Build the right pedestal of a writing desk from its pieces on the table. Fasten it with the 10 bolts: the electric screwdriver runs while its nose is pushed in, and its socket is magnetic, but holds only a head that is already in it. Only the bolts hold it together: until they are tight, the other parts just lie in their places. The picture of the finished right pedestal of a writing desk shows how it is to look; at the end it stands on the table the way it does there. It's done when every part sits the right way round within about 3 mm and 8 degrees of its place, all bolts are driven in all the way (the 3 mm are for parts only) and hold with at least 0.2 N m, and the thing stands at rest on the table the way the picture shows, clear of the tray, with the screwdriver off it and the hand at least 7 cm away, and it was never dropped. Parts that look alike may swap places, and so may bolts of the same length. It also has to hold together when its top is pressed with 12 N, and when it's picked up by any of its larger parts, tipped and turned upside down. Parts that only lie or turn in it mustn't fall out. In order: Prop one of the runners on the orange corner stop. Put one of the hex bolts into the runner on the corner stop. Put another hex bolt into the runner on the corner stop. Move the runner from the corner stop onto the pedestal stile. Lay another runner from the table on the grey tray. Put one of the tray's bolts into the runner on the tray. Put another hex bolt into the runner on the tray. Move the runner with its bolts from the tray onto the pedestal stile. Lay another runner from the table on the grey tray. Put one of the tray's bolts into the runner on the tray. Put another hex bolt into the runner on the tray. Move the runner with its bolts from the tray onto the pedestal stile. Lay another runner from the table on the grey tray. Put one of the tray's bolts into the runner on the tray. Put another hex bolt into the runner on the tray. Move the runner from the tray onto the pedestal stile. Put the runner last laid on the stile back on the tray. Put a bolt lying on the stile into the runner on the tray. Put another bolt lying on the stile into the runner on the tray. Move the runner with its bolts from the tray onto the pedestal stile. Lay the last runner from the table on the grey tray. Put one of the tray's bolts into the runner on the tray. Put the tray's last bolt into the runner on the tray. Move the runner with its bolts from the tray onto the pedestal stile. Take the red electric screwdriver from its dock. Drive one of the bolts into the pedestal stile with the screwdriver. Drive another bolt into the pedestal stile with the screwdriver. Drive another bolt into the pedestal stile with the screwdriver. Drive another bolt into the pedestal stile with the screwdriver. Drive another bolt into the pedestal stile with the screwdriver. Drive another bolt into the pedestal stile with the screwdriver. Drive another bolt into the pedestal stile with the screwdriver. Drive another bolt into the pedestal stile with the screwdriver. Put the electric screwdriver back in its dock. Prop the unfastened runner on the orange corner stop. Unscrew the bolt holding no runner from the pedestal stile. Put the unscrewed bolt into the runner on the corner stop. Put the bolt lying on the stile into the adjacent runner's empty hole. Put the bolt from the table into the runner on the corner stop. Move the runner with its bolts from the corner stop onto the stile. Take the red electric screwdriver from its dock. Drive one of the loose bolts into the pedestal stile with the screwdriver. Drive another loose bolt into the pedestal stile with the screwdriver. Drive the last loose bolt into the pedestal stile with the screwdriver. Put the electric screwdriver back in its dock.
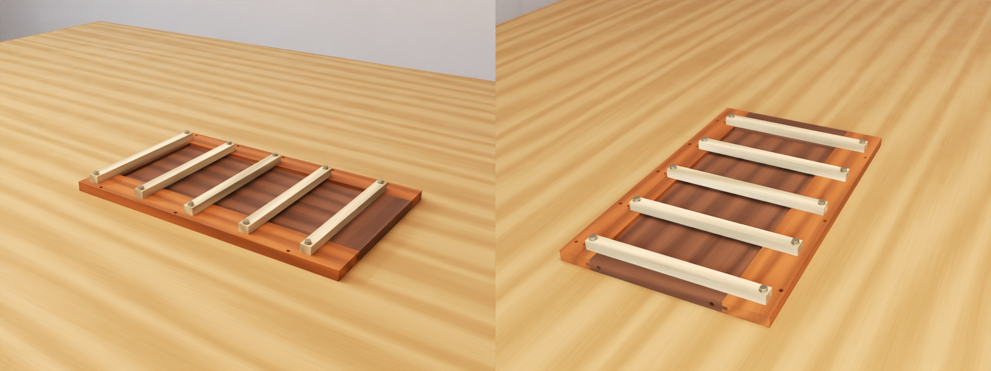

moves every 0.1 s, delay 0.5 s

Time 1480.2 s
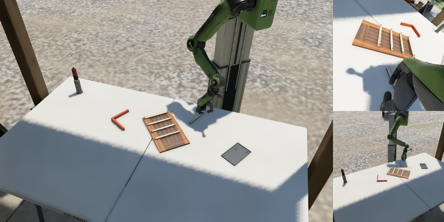C540 R562778573523597493403523497009t517530606i518564608m507543574r490540566e547692638

R508500491494484497500t500499501i499502501m500500499r500500499
R509500492494484497500t500498502m500500502r500500502
R509500491493483497500
R509500490493483497500t500499501
